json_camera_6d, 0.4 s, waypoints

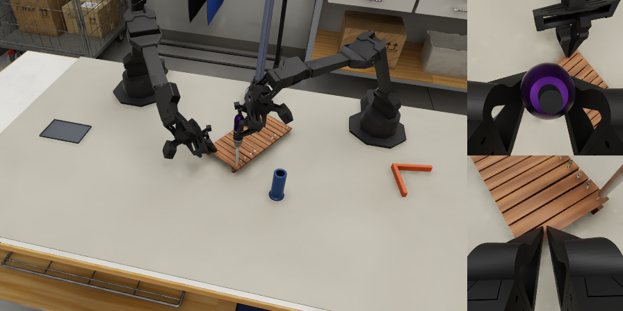R -67 -18 1255, 58 44 69, 31 67 -68, 4. L 14 -69 1126, -47 66 59, -5 -69 72, 30. Camera 887, 4 -73 -69
{"right": {"position": [-0.067, -0.018, 1.255], "rotation": [0.759, -0.601, -0.251, 0.306, 0.668, -0.678], "gripper": 0.004}, "left": {"position": [0.014, -0.069, 1.126], "rotation": [-0.880, -0.309, -0.360, -0.053, -0.689, 0.723], "gripper": 0.030}}

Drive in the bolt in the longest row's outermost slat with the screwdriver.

{"right": {"position": [-0.068, -0.019, 1.255], "rotation": [0.755, -0.608, -0.244, 0.312, 0.661, -0.682], "gripper": 0.004}, "left": {"position": [0.014, -0.068, 1.127], "rotation": [-0.886, -0.299, -0.354, -0.058, -0.686, 0.726], "gripper": 0.025}}
